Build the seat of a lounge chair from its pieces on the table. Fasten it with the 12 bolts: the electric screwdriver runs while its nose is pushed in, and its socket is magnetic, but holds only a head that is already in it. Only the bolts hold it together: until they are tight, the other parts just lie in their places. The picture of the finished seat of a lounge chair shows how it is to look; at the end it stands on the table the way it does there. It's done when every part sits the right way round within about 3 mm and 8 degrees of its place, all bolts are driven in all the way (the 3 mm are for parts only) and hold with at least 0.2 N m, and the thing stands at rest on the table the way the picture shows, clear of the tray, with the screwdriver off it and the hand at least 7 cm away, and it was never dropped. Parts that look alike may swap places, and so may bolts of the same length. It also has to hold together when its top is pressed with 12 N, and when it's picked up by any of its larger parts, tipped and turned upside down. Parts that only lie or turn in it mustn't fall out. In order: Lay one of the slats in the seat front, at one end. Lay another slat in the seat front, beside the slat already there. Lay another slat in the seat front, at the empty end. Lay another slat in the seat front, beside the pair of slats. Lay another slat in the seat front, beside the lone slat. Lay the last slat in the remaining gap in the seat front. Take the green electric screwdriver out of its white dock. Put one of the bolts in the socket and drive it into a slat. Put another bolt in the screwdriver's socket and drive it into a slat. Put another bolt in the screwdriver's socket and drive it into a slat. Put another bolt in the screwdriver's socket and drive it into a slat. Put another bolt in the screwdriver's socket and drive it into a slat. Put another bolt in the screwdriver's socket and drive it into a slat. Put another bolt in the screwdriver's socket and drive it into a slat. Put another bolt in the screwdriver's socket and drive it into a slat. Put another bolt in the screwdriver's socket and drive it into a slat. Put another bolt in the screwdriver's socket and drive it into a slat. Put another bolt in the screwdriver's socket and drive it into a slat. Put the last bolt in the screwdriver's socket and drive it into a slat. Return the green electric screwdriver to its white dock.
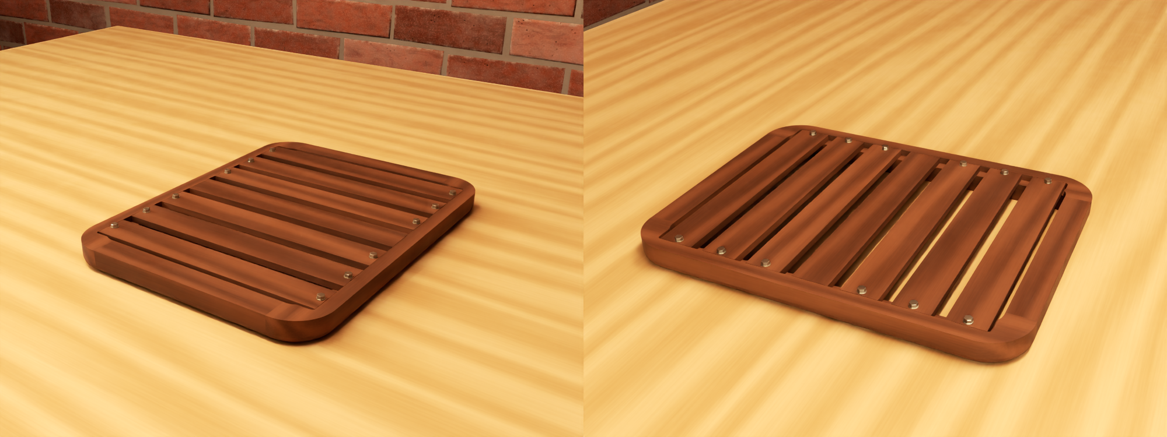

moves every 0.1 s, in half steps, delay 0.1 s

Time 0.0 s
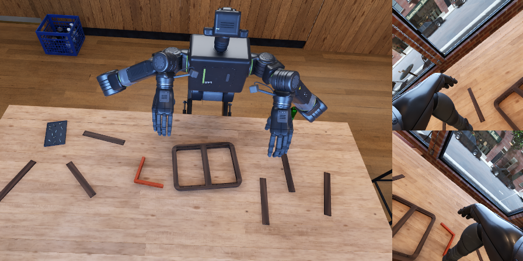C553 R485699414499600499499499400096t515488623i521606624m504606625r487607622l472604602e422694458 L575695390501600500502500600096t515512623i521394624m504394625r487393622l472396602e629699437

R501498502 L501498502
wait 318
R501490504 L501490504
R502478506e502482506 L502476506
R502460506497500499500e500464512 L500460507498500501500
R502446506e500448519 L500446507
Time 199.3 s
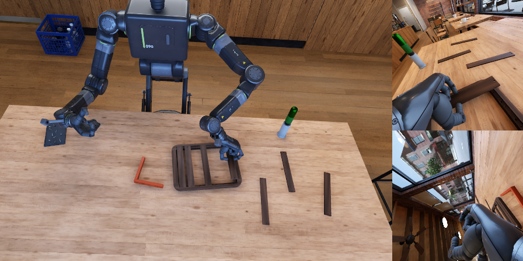C553 R407703417565424500546539420024t517519606i517574608m506544574r490540566l479539560e382749512 L553766409504595468401500489014t516473607i517434608m507455562r490457556l478459551e574703484

Lt501494497
hold
hold
hold
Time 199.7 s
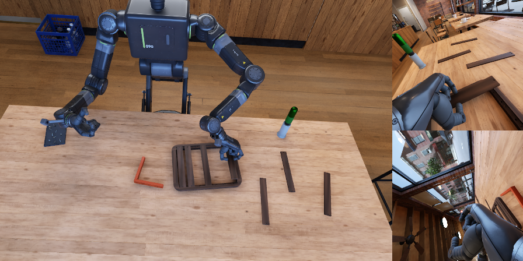C553 R407703417565424500546539420024t517519606i517574608m506544574r490540566l479539560e382749512 L553766409504595468401500489014t517473607i517434608m507455562r490457556l478459551e574703484

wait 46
L501502502504500499500
L500508500510498501500
L500514500514498503500
L500514500514498503500
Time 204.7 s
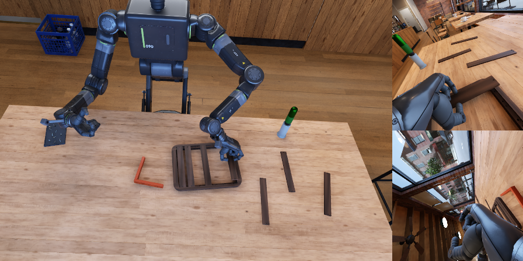C553 R407703417565424500546539421024t517519606i517574608m506544574r490540566l479539560e382749512 L553768409503596473401500488014t517473607i517434608m507455562r490457556l478459551e573704483

L501510502513498501500
L499506503510498501500
L498502501
hold
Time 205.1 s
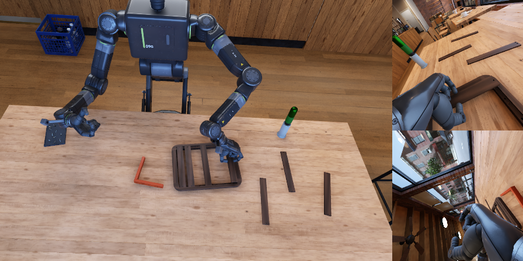C553 R407703417565424500546539420024t517519606i517574608m506544574r490540566l479539560e382749512 L553771410503598480401500487014t517473607i517434608m507455562r490457556l478459551e571705481

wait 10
Lt501494498
hold
hold
hold
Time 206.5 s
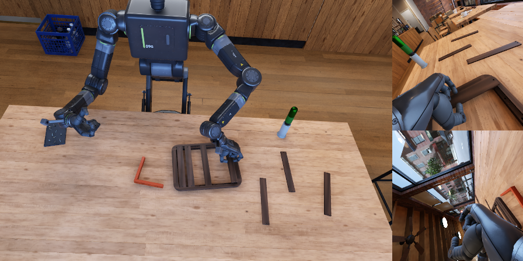C553 R407703417565424500546539420024t517519606i517574608m506544574r490540566l479539560e382749512 L553771410503598480401500487014t517473607i517434608m507455562r490457556l478459551e571705481

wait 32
Lt500494497
hold
hold
hold
hold
hold
hold
hold
hold
hold
hold
hold
hold
hold
hold
hold
hold
hold
hold
hold
hold
hold
hold
hold
hold
hold
hold
L499500503
L501506504
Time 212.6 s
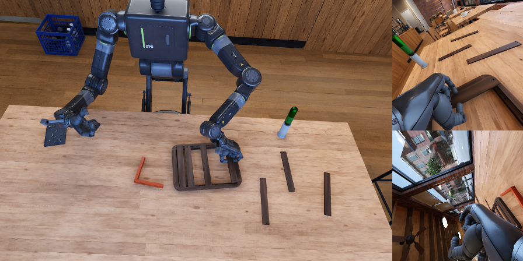C553 R407703417565424500546539420024t517519606i517574608m506544574r490540566l479539560e382749512 L553771410503598480401500487014t517473607i517434608m507455562r490457556l478459551e571705481

L502512506498502501500
L501514504
L499512503
L497508499
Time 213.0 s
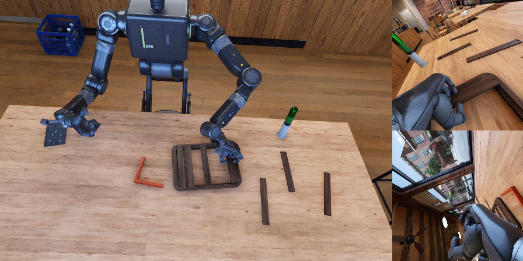C553 R407703417565424500546539420024t517519606i517574608m506544574r490540566l479539560e382749512 L553774410502598479401500488014t517473607i517434608m507455562r490457556l478459551e571706482

L500504500
hold
Lt500496498i501504498
Lt500499500i500501500
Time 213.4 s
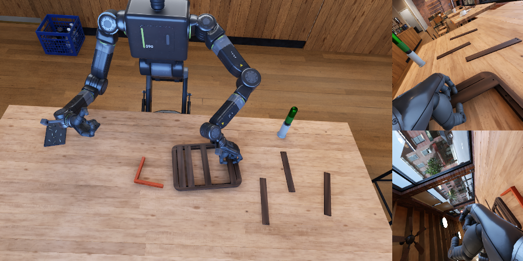C553 R407703417565424500546539420024t517519606i517574608m506544574r490540566l479539560e382749512 L553774410502598479401500488014t517473607i517434608m507455562r490457556l478459551e570706482

Lt500501500i500499500
L504498502t500502500
hold
Lt500500499i500499500m500501504r500501503l500501503
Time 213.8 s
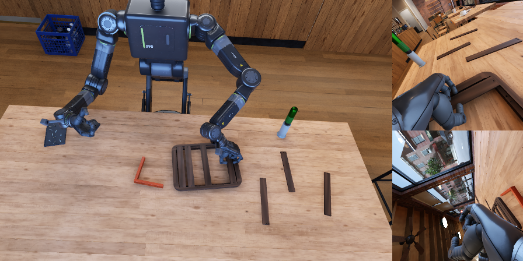C553 R407703417565424500546539420024t517519606i517574608m506544574r490540566l479539560e382749512 L554774410502598479401500488016t517475607i517433608m507455562r490457556l479458551e571706482

L498498501t500499500r500502502
L493496500i500498500r500501503
L488496500
hold
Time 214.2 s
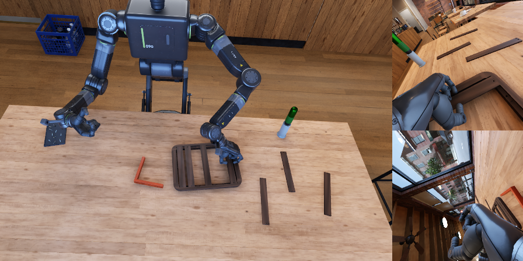C553 R407703417565424500546539420024t517519606i517574608m506544574r490540566l479539560e382749512 L553774410502598479401500488015t517474607i517432608m506456566r490459559l478459554e570706482

Lt499504500i499496500m500500504r500501503l500501503
L504498502m500501505r500501505l500501504
L507496503m500500505r500501505l500501504
L504492502m500500504l500500503
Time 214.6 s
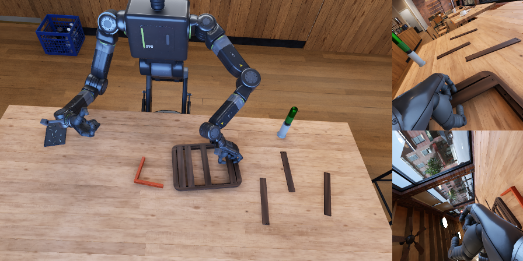C553 R407703417565424500546539420024t517519606i517574608m506544574r490540566l479539560e382749512 L553774410502598479401500488020t516477607i517428608m506457571r490460563l478461557e570706481

L501484502r500500502
L498474501
L503468505
L512466514
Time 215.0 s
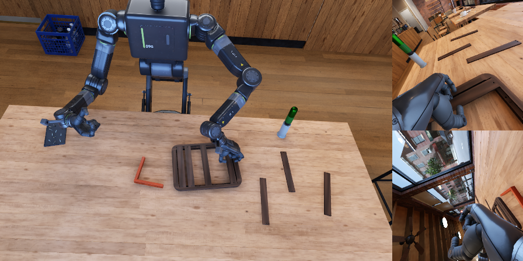C553 R407703417565424500546539420024t517519606i517574608m506544574r490540566l479539560e382749512 L553770410502598479401500488021t516478607i517428608m506456574r490460566l478460559e572705482

L523464523502502499500e531476518
L531458532
L538454540
L540452543
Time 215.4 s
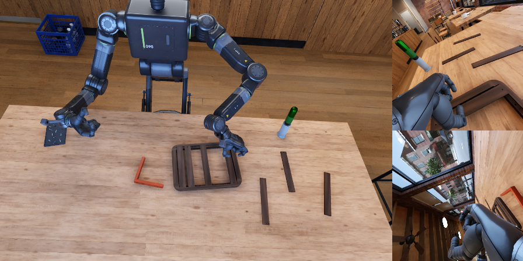C553 R407703417565424500546539421024t517519606i517574608m506544574r490540566l479539560e382749512 L559763416502598480401500489021t516478607i517428608m506456574r490460566l478460559e579700487

L539456541
L529464534
L520474523
L509484511
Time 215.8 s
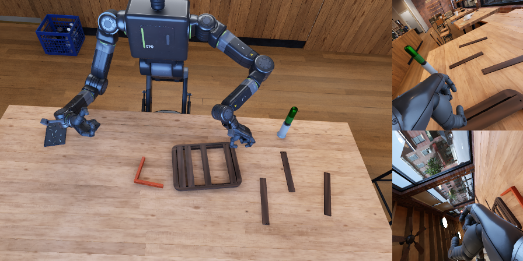C553 R407702417565424500546539420024t517519606i517574608m506544574r490540566l479539560e382749512 L565756422502598480401500489021t516478607i517428608m506456574r490460566l478460559e585696494

L503494505
hold
hold
hold
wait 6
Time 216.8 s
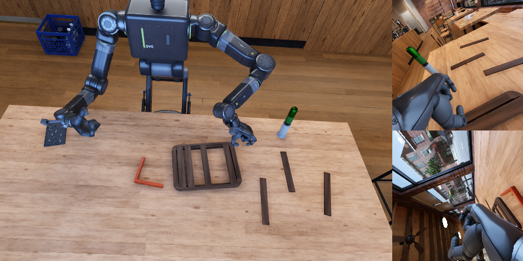C553 R407703417565424500546539420024t517519606i517574608m506544574r490540566l479539560e382749512 L566755423502598480401500489021t516478607i517428608m506456574r490460566l478460559e586696494

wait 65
L509498496499502498500t500502500i500499500
L526498485499510498500
L549502473500516500500
L566504462500522500500
L576508455500526500500e514484517
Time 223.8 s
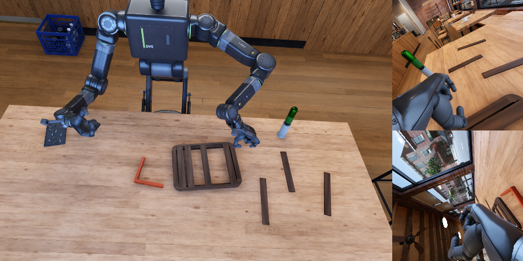C553 R407703417565424500546539420024t517519606i517574608m506544574r490540566l479539560e382749512 L572756419501598480400500497023t516480607i517427608m506456574r490460566l478460559e588695496

L577508454500528500500
L579506453500528500500
L577506454497528499500
L570504457497524499500
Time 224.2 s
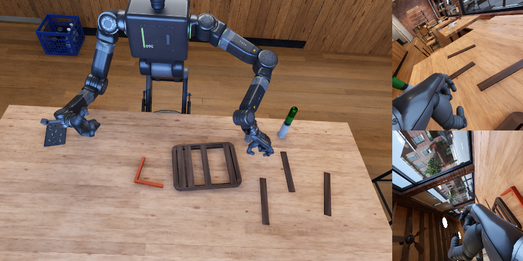C553 R407703417565424500546539420024t517519606i517574608m506544574r490540566l479539560e382749512 L587758409497598481401500515023t516480607i517427608m506456574r490460566l478460559e589693498

L555502467499520498500
L533500478499512498500
L513498491499506498500
hold
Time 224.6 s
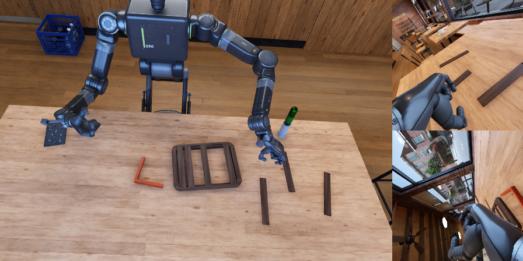C553 R407703417565424500546539421024t517519606i517574608m506544574r490540566l479539560e382749512 L597759403495598481404501527023t516480607i517427608m506456574r490460566l478460559e589693498

hold
L498496501
L498496501
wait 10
B501503500
B504511500
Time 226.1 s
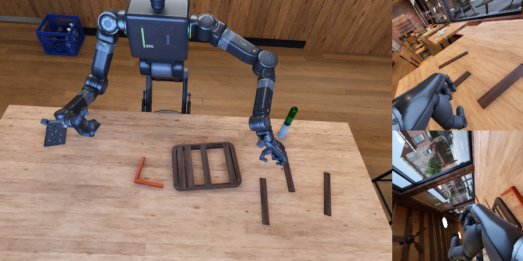C553 R407703417565424500546539420024t517519606i517574608m506544574r490540566l479539560e383749512 L597759403495598481404501527023t516480607i517427608m506456574r490460566l478460559e589693497

B508522500
B512533500
B516542500
B519551501
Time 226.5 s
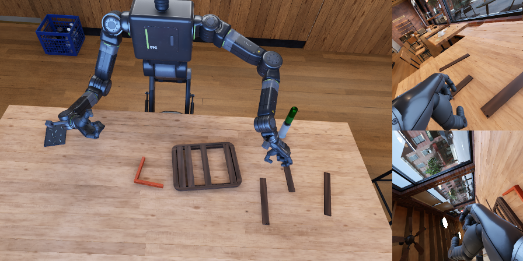C553 R414703414565424500546539420024t517519606i517574608m506544574r490540566l479539560e391749509 L604758400496598480404501527023t516480607i517427608m506456574r490460566l478460559e597693494

B521556501
B522559500
B523561500
B522560500
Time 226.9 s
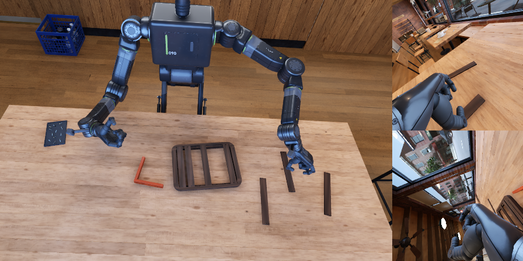C553 R442703403565424500546539421024t517519606i517574608m506544574r490540566l479539560e420749497 L632759389496598480404501527023t516480607i517427608m506456574r490460566l478460559e627693482

B521556501
B519551500
B516544500
B513535500
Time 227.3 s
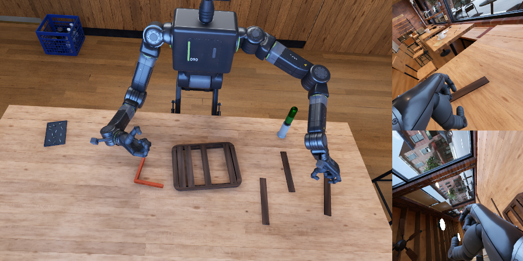C553 R466702394565424500546539421024t517519606i517574608m506544574r490540566l479539560e442749488 L656760380495598481404501527023t516480607i517427608m506456574r490460566l478460559e649693474

B510525501
B506514500
hold
hold
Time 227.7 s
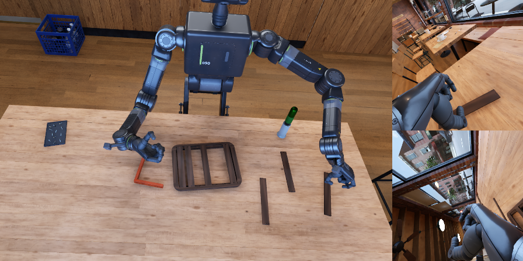C553 R475703390565424500546539421024t517519606i517574608m506544574r490540566l479539560e449749485 L665759376495598481404501527023t516480607i517427608m506456574r490460566l478460559e656693471

hold
hold
hold
hold
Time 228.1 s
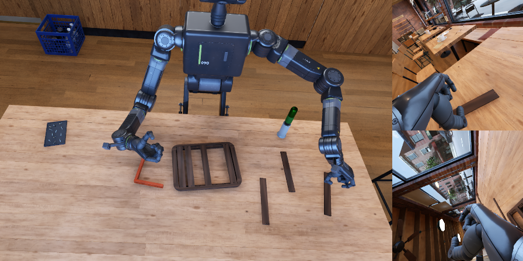C553 R474703390565424500546539421024t517519606i517574608m506544574r490540566l479539560e449749485 L664759377496598480404501527023t516480607i517427608m506456574r490460566l478460559e655693471

hold
hold
hold
hold
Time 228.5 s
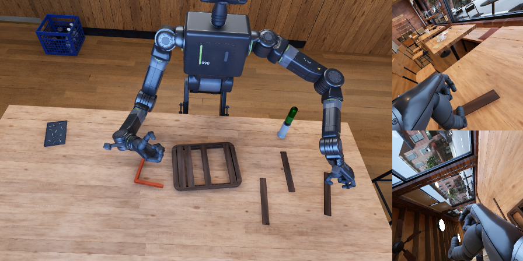C553 R474703390565424500546539421024t517519606i517574608m506544574r490540566l479539560e449749485 L664759377495598481404501527023t516480607i517427608m506456574r490460566l478460559e656693471

hold
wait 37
L497506502
L497518502
L495536503
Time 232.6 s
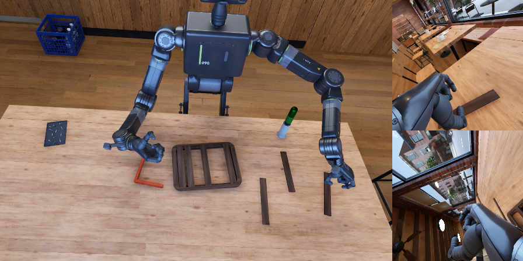C553 R474703390565424500546539421024t517519606i517574608m506544574r490540566l479539560e449749485 L664761376495598480404501527023t516480607i517427608m506456574r490460566l478460559e655694471

L495548503
L493556504
L493556504500500500500
L495548503
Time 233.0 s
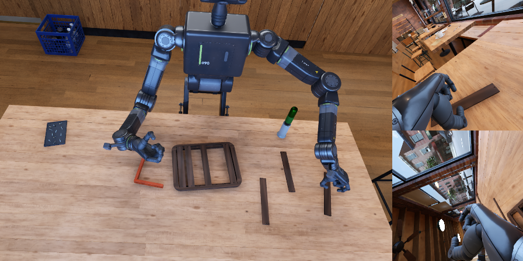C553 R474703390565424500546539421024t517519606i517574608m506544574r490540566l479539560e449749485 L663772377495598481404501527023t516480607i517427608m506456574r490460566l478460559e653699469

L498538504
L498526501
L498520501
L498514501
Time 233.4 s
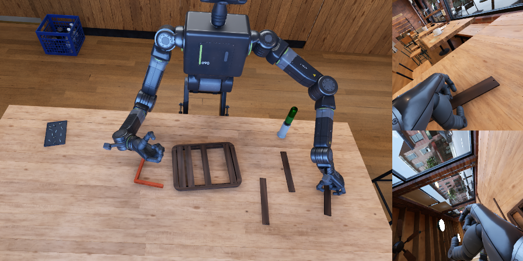C553 R474703390565424500546539421024t517519606i517574608m506544574r490540566l479539560e449749485 L663778377495598481404501527023t516480607i517427608m506456574r490460566l478460559e651702468

L497510502
L498506504
hold
hold
Lt500497500i500503500
